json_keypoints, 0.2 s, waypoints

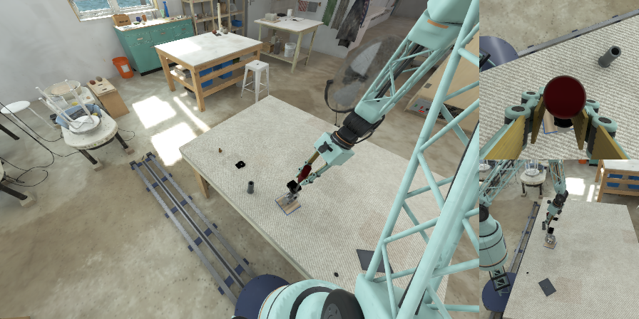R 568 18 326, -17 35 -92, 89 45 0, 34. Base. Head 12 50. Camera 55 226 1014, 63 13 -77, 21 -98 0
{"arm": {"points": [588.5, -23.4, 436.8, 543.4, 6.2, 326.2, 592.1, 30.5, 326.2]}, "base": [0.0, 0.0, 0.000], "head": [0.210, 0.874]}

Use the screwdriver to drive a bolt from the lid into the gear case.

{"arm": {"points": [588.2, -22.7, 436.3, 549.5, 10.1, 325.7, 585.2, 28.0, 325.7]}, "base": [0.3, 0.6, 0.000], "head": [0.201, 0.878]}
